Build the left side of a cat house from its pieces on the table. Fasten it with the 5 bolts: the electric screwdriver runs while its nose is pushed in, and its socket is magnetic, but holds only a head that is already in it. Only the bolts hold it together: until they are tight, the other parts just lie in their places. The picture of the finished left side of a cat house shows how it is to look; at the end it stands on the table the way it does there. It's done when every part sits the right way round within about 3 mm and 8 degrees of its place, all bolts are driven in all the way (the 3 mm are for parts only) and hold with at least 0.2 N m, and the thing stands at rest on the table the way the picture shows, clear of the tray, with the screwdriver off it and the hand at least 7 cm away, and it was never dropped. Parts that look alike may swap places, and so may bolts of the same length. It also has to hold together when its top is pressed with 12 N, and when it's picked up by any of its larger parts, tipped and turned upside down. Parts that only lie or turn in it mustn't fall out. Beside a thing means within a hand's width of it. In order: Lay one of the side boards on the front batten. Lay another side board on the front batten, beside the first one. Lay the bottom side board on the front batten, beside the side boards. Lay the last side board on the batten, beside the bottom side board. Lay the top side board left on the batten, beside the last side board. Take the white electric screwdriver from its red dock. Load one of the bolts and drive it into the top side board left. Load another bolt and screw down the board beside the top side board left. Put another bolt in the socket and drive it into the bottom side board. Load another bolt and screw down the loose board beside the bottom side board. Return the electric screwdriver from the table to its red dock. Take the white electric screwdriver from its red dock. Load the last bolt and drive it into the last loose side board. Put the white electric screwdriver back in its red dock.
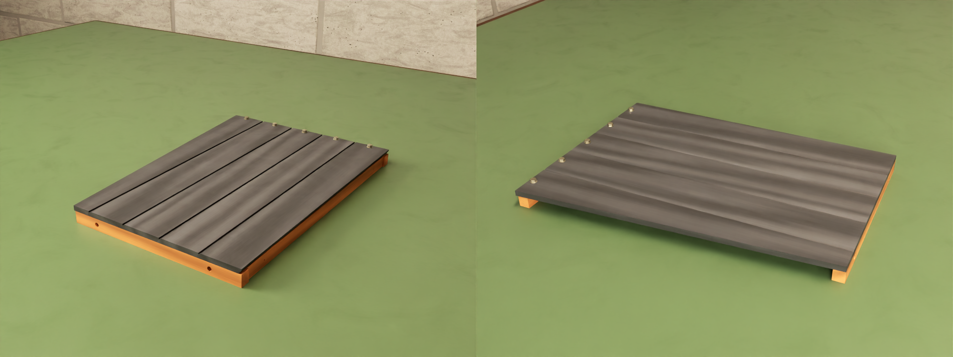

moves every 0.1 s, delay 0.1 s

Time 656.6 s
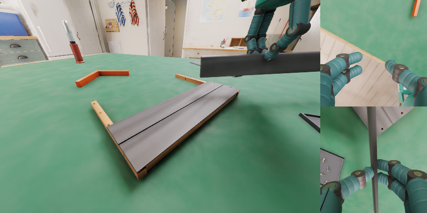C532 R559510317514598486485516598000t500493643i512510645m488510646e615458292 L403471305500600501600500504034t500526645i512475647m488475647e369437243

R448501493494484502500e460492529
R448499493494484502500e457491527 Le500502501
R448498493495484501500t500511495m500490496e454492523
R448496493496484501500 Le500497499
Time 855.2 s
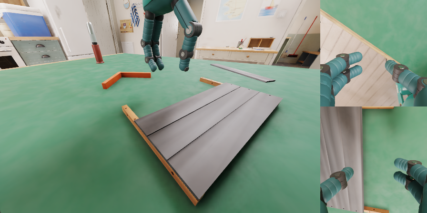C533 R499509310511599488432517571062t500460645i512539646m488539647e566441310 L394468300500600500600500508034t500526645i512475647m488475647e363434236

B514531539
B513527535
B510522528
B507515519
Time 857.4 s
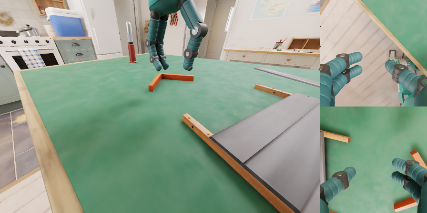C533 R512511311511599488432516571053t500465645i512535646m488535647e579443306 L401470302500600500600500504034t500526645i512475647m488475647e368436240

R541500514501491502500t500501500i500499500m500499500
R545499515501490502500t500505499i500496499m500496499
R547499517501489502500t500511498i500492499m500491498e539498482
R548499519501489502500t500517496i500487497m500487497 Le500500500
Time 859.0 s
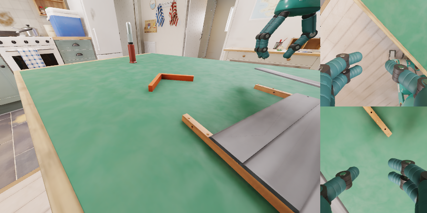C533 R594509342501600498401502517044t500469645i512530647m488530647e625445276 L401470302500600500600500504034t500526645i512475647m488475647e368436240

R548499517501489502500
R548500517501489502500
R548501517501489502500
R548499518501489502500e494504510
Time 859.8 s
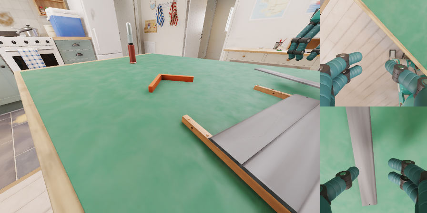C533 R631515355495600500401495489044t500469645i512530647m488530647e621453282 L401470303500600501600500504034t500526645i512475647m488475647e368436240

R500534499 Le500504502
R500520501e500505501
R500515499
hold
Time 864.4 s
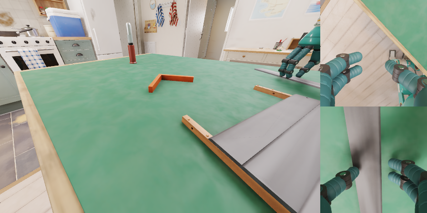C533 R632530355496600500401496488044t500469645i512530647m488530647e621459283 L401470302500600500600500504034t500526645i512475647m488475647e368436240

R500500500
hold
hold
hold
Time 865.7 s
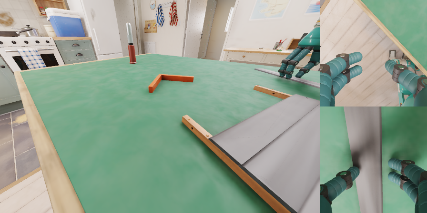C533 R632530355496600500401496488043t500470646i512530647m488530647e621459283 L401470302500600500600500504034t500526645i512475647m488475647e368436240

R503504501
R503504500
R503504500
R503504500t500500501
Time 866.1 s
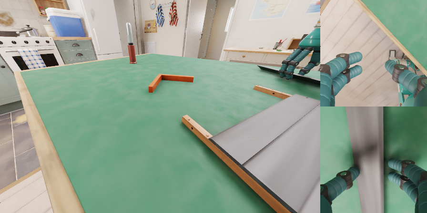C533 R633531355496600500401497488044t500469646i512530647m488530647e621460283 L401470302500600500600500504034t500526645i512475647m488475647e368436240

R503504500500501499500t500504499i500497499m500497499
R503504500
R503504500499500499500m500498500
R503503500t500502500i500498500m500498500
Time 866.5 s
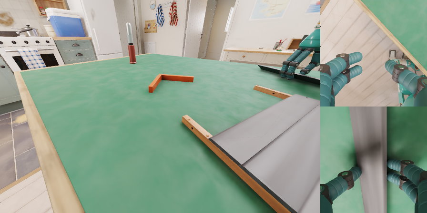C533 R634531356498600500401498489037t500474644i512527646m488528646e620460284 L401470302500600500600500504034t500526645i512475647m488475647e368436240

R503501500
R503500500500500501500i500498500
R503498500500500502500t500501500i500498500m500498500
R503496500500500502500
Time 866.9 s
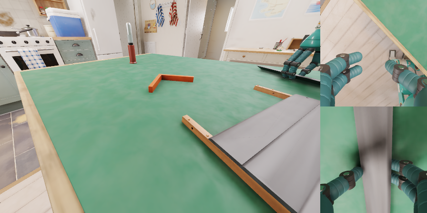C533 R636531356497600500401497488034t500475645i512526646m488526646e620461284 L401470302500600500600500504034t500526645i512475647m488475647e368436240

R502494500t500501500
R501494500t500501500i500499500m500499500
R502495500i500499500m500499500
R502495500t500501500i500499500m500499500
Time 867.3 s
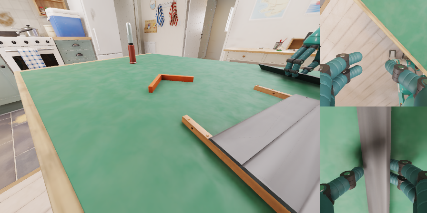C533 R636528356496600500401496488031t500476644i512525646m488525646e619460284 L401470302500600500600500504034t500526645i512475647m488475647e368436240

R503496501i500499500m500499500
R504497501i500499500m500499500
Rt500501500i500499500m500499500
Ri500499500m500499500
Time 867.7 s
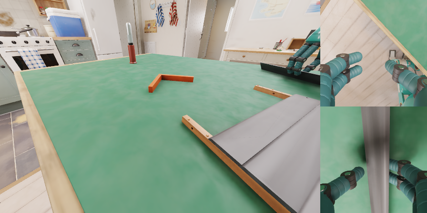C533 R638527356496600500401496489030t500477644i512524646m488524646e619460285 L401470302500600500600500504034t500526645i512475647m488475647e368436240

Ri500499500
Ri500499500m500499500
Rt500501500i500499500
Ri500499500
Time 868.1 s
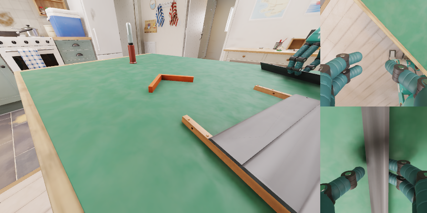C533 R638527356496600500401496488028t500478644i512523646m488523646e619460285 L401470302500600500600500504034t500526645i512475647m488475647e368436240

Rt500501500i500499500m500499500
Rt500506499i500495499m500495499
R501499500t500511497i500491498m500491498
Rt500513495i500489497m500489497
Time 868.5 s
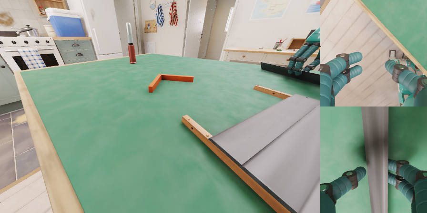C533 R638527356496600500401496489018t500484643i512519645m488519645e619460285 L401470302500600500600500504034t500526645i512475647m488475647e368436240

Rt500511496i500490497m500490497
R500496500t500508497i500492498m500492498
R500490499t500505499
R500484499t500505499i500495499
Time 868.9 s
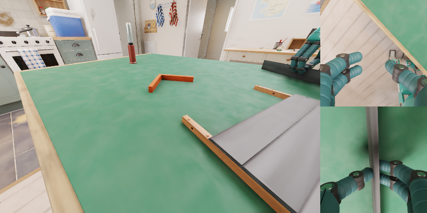C533 R638525356496600500401496489002t500492641i512511643m488511643e619459285 L401470302500600500600500504034t500526645i512475647m488475647e368436240

R500480500t500506498i500495499m500495499
R500478500
R501477500t500507498i500494499m500494499
R500480500
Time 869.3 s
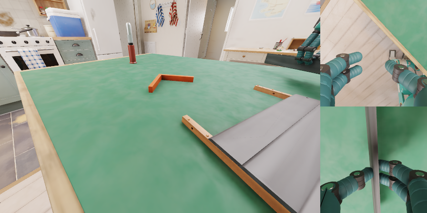C533 R638516356496600500401496489001t500492641i512510644m488511644e619455284 L401470302500600500600500504034t500526645i512475647m488475647e368436240

R500486500t500508497i500493498m500493498
R500493501t500509496i500492497m500492497
hold
hold
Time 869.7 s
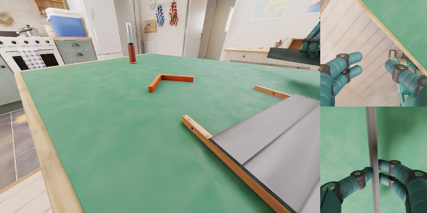C533 R638512356496600500401496488001t500493642i512510645m488510644e619454284 L401470302500600500600500504034t500526645i512475647m488475647e368436240

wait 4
R500499500
hold
hold
Rt500510496m500492498
hold
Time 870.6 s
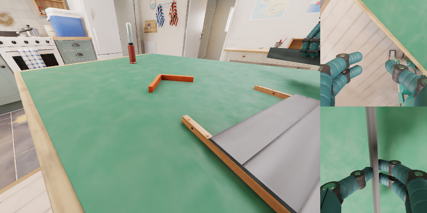C533 R638512356496600500401496489001t500493642i512510645m488510645e619453284 L401470302500600500600500504034t500526645i512475647m488475647e368436240

Rm500492497
Rt500510495i500491497m500491496
hold
Rt500511495
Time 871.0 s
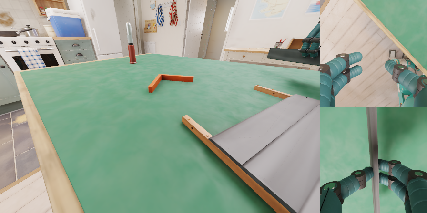C533 R638512356496600500401496489000t500493643i512510645m488510645e619453285 L401470302500600500600500504034t500526645i512475647m488475647e368436240

hold
hold
hold
Rt500511494
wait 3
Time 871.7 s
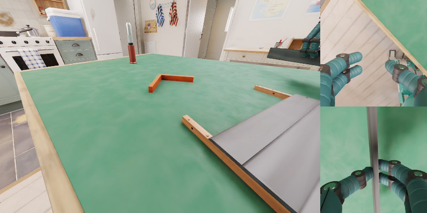C533 R638512356496600500401496489000t500493643i512510645m488510645e619453284 L401470302500600500600500504034t500526645i512475647m488475647e368436240

hold
hold
hold
Rm500491497
hold
hold
Rm500490496
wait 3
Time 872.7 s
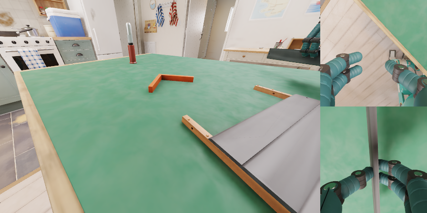C533 R638512356496600500401496489000t500493643i512510645m488510646e619453284 L401470302500600500600500504034t500526645i512475647m488475647e368436240

hold
hold
hold
hold
Rt500512494
hold
hold
hold
hold
Ri500491497
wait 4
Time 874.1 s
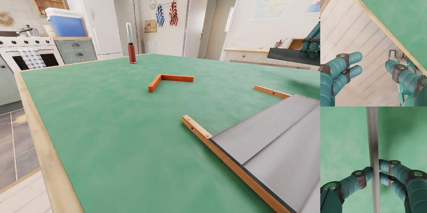C533 R638512356496600500401496489000t500493643i512510646m488510646e619453284 L401470302500600500600500504034t500526645i512475647m488475647e368436240

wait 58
Rm500491497
hold
Rt500513493
Rm500490496
hold
hold
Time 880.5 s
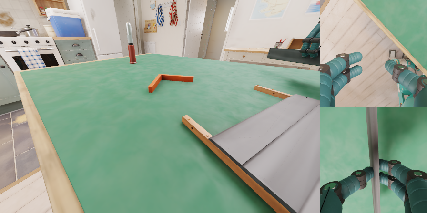C533 R638512356496600500401496489000t500493643i512511646m488511646e619453284 L401470302500600500600500504034t500526645i512475647m488475647e368436240

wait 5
R495500499
R487500497500501500500
R476500495500503499500e510491488
R466499492499504498500 Le500500500
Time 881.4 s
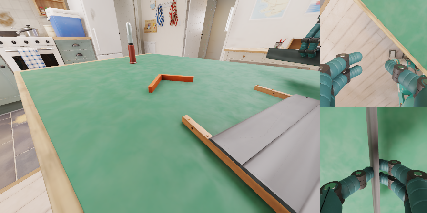C533 R634512355497600500401497490000t500493643i512511646m488511646e621452281 L401470302500600500600500504034t500526645i512475647m488475647e368436239

R458499490499504497500e509489487
R452500489499504497500 Le500504501
R450496490500505497500e502490495
R449500489499505497500 Le500504502
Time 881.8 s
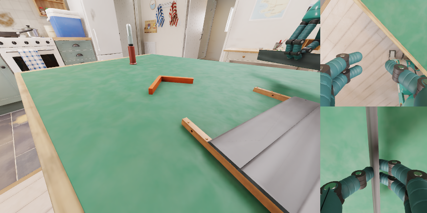C533 R613512350502600499400502497000t500493643i512511646m488511646e621449277 L398471303500600500600500504034t500526645i512475647m488475647e365436241

R450495491500505497500e495492504
R449502488499505497500
R449498490500505497500
R450501489499505497500
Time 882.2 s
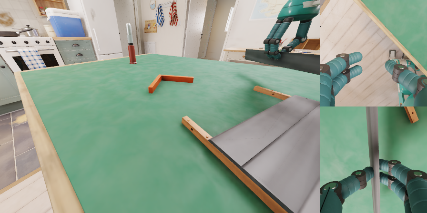C533 R593511346507600499400507504000t500493643i512511646m488511646e621447280 L401471302500600500600500504034t500526645i512475647m488475647e368436239

R450499490499505497500e484497517
R450499490499505497500 Le500503501
R450499490499505497500e477498520
R450501489499505497500 Le500505502
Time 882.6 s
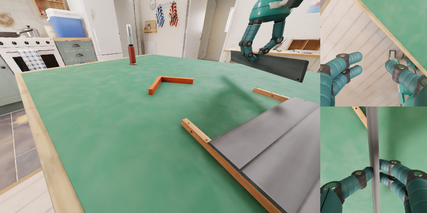C533 R569512341512599497401512511000t500494643i512511646m488511646e610448288 L398472303500600500600500504034t500526645i512475647m488475647e365438241

R449495491500505497500
R449497490499505497500
R449499490499505497500
R448497490499505497500
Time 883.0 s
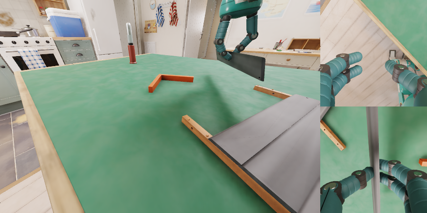C533 R550510337516599495403517518000t500494643i512511646m488511646e599445298 L401470302500600500600500504034t500526645i512475647m488475647e368437240

R449498489499505497500
R449499489500505497500
R449499489500505497500
R449497488499505497500e452497511
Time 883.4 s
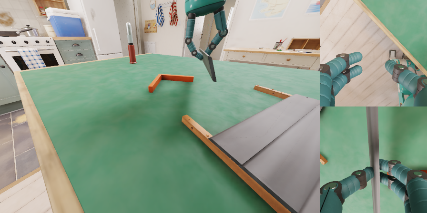C533 R527509332521598493406522525000t500494643i512511646m488511646e580446306 L401470302500600500600500504034t500526645i512475647m488475647e368436240

R448496488499505497500 Le500499500
R448498489500505497500e448499505
R453503489499505497500 Le500506502
R459496491501504498500e458497499
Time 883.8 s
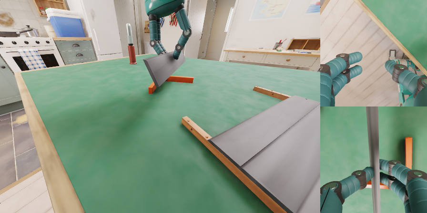C533 R505509326525596490409527532000t500494643i512511646m488511646e558446308 L401471302500600501600500504034t500526645i512475647m488475647e368436239

R470503491499503498500
R477497495500502499500
R486501497t500512494
Rt500511494i500490496m500489495
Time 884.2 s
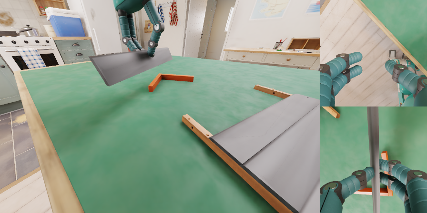C533 R493508323528595489412530536000t500494642i512511646m488511646e547446307 L401470302500600500600500504034t500526645i512475647m488475647e368436240

R499500500i500489496
hold
hold
hold
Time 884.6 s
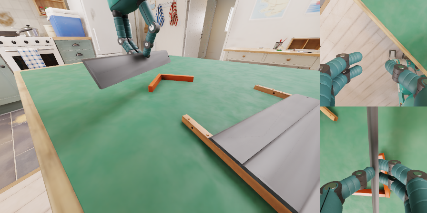C533 R492508323527596489411530536000t500494642i512511646m488511646e547446307 L401470302500600500600500504034t500526645i512475647m488475647e368437240

B500500498
B499502490
B498504478
B496506465
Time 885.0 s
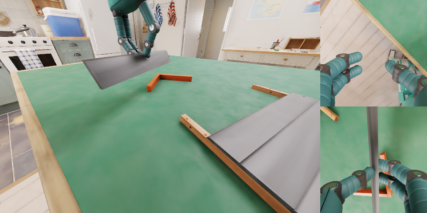C533 R494508323527596488412530538000t500494642i512511646m488511646e548446306 L402470304500600500600500502034t500526645i512475647m488475647e368436242

B495508453
B494509444
B494511436
B493512430
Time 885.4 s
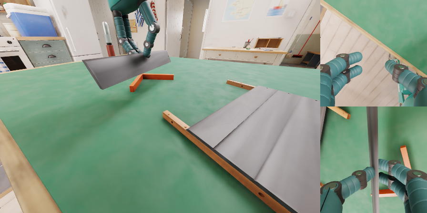C533 R496508324526596487414529541000t500494642i512511646m488511646e550446304 L404470309500600500600500498034t500526645i512475647m488475647e367437249

B493513425
Rt500510495 B493513423
R500500500500501499500 B493513424
B493512426
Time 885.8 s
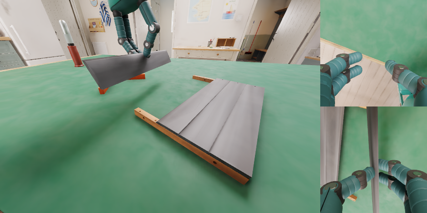C533 R494508325527595487414530542000t500494642i512511646m488511646e548446306 L402470311500600500600500498034t500526645i512475647m488475647e365437251

B493511430
B493510437
B494509445
B496508455
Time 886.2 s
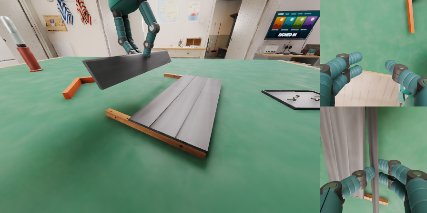C532 R490511321527595487414530540000t500494642i512511646m488511646e543449303 L398473305500600500600500500034t500526645i512475647m488475647e362439244

B497506466
Ri500489495 B498504478
hold
hold
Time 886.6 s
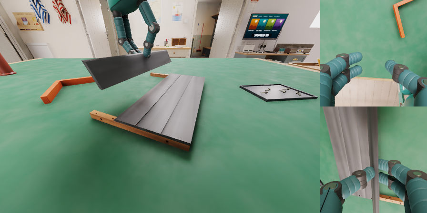C533 R491507324528595488413530538000t500494642i512511646m488511646e545445307 L399469305500600500600500503034t500526645i512475647m488475647e365436243

hold
Rm500488495
hold
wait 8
R500503500
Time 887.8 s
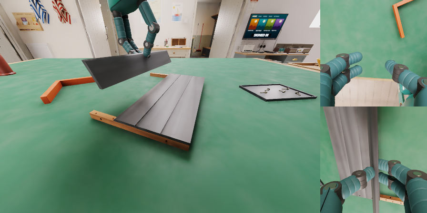C533 R490507324528595488412530538000t500494642i512511646m488511646e544445307 L399469304500600500600500503034t500526645i512475647m488475647e365436242

R500510500
R501517500
R501521500
R501520499
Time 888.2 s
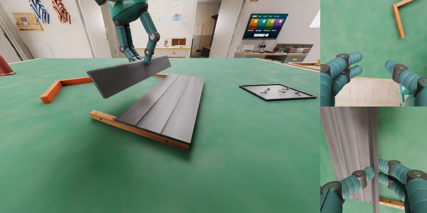C533 R491514324528595488412530538000t500494642i512511646m488511646e545449308 L399469304500600500600500503034t500526645i512475647m488475647e365436242

R501517499
R501512499
hold
Rt500508496i500490496m500491496
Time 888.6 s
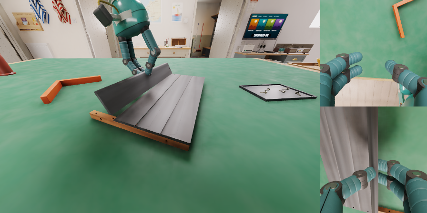C533 R491519324528595488412530538000t500497641i512508645m488507645e545452308 L399469304500600500600500503034t500526645i512475647m488475647e365436242

Rt500507497m500493497
hold
Rm500491496
Rt500508497i500491496
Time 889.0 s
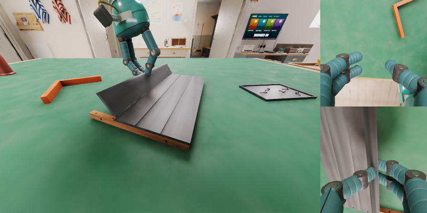C533 R491519324528595488412530538000t500498641i512508646m488508645e545452308 L399469304500600500600500503034t500526645i512475647m488475647e365436242

hold
Ri500493497
Rt500504498i500495498m500495498
Ri500495498
hold
Rm500496499
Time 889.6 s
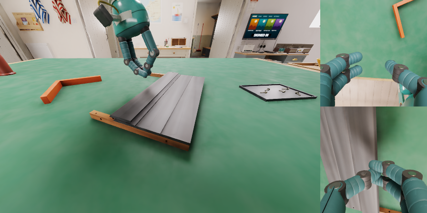C533 R491519324528595488412530538000t500502640i512501643m488501643e545452308 L399469304500600500600500503034t500526645i512475647m488475647e365436242

hold
Rt500504499
Rt500505498i500495498m500496498
hold
Rm500495498
hold
Ri500495498
Rt500505497
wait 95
R500501500500500499500t500504498
R501501500498500495500t500495501i500505501m500505501
R502503500496500490500t500480504i500518503m500518503
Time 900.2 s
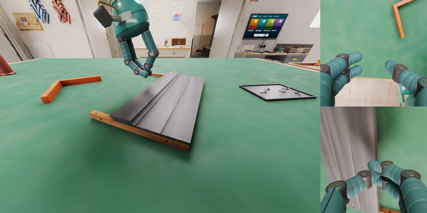C533 R491519324531594487413533537000t500502641i512500643m488500643e543452308 L399469304500600500600500503034t500526645i512475647m488475647e365436242

R503506500495500487500t500477504i500523503m500523503e471505494
R503509500495500488500t500475505i500520503m500520503e471503492
R502511500497500493500i500513501m500513501 Le500500500
R501513499499499497500e492504498
